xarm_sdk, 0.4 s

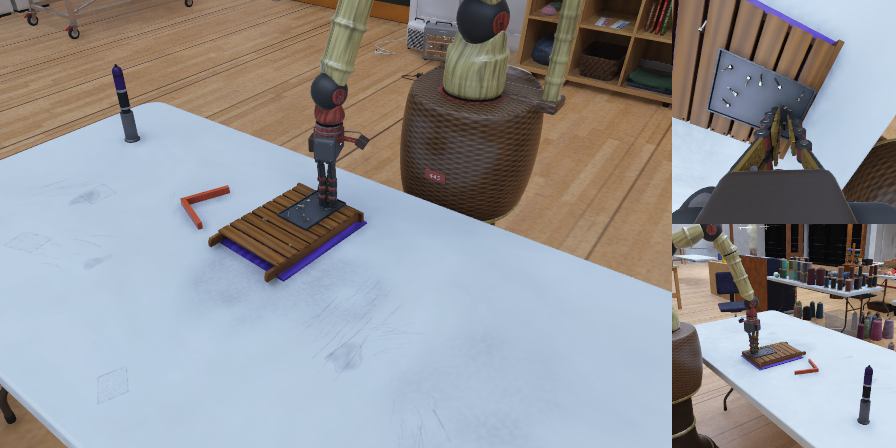R 463 -156 60, 0 0 -100, -93 -36 0, 11. Base. Camera 1427 565 828, -66 -48 -58, -59 81 0
arm.set_servo_cartesian([462.9, -156.3, 59.9, -179.9, -0.2, -69.2])
arm.set_gripper_position(71)
base.move(0.0, 0.0, 0.0)

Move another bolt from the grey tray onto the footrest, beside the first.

arm.set_servo_cartesian([463.2, -156.1, 60.4, -179.9, -0.3, -69.2])
arm.set_gripper_position(46)
base.move(0.0, 0.2, 0.0)
